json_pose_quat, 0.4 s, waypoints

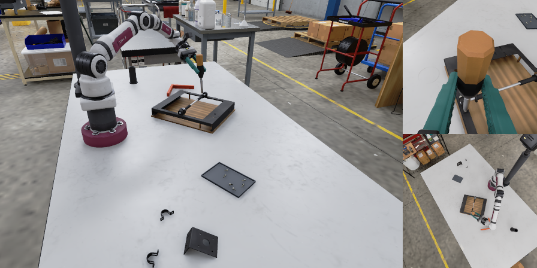R 463 183 173, 31 -81 -49, -94 -34 -4, 30. Camera 53 -998 575, 29 81 -52, 94 -33 1
{"arm": {"position": [0.463, 0.183, 0.173], "rotation": [0.276, 0.701, -0.505, 0.421], "gripper": 0.030}}

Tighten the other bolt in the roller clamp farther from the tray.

{"arm": {"position": [0.464, 0.184, 0.168], "rotation": [0.275, 0.702, -0.505, 0.420], "gripper": 0.000}}
